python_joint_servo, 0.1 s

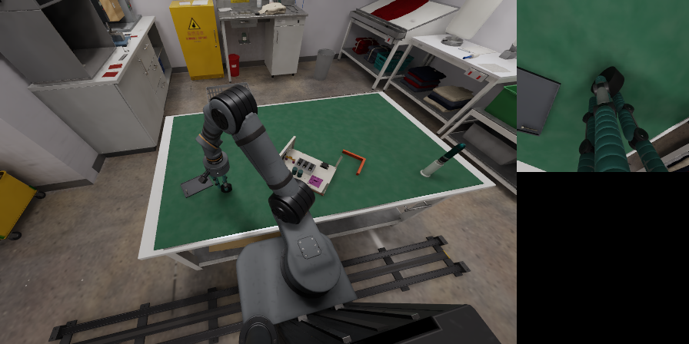R joints -4 -34 37 113 -9 36 29, 492 220 57, 0 0 -100, -2 -100 0, 27. Torso joints 708. Base. Camera 12 153 773, 58 -13 -80, -22 -98 0
arm.servo_j([-0.063, -0.592, 0.637, 1.969, -0.164, 0.620, 0.512])
arm.gripper.move(0.027)
torso.move(0.708)
base.move(0.000, 0.000, 0.000)

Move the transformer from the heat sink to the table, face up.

arm.gripper.move(0.042)
